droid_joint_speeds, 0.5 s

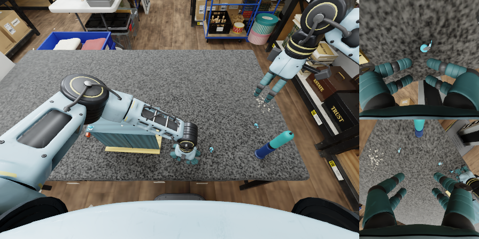R joints 87 64 -74 107 -87 103 88, 452 -291 1099, 0 0 -100, -71 71 0, 56, tips 18 -36 131, 19 36 131, -19 36 131, -19 -36 131. L joints 80 3 -124 93 -101 58 -12, 319 -24 793, -5 2 -100, -31 -95 0, 23, tips 19 20 109, 19 -20 109, -19 -20 109, -19 20 109. Torso joints 762. Base. Head 0 58. Camera 123 -2 1448, 53 0 -85, 0 -100 0

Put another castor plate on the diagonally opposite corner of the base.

[0.00, 0.00, 0.00, 0.00, 0.00, 0.00, 0.00, 0.50, 0.000, 0.000, 0.000, 0.000, 0.000, 0.000, 0.000, 0.000, 0.000, 0.000, 0.000, 0.000, -0.01, -0.01, 0.00, -0.02, 0.00, 0.00, -0.01, 0.79, 0.000, 0.000, 0.000, 0.000, 0.000, 0.000, 0.000, 0.000, 0.000, 0.000, 0.000, 0.000, 0.000, 0.000, 0.000, 0.000, 0.00, 0.00]
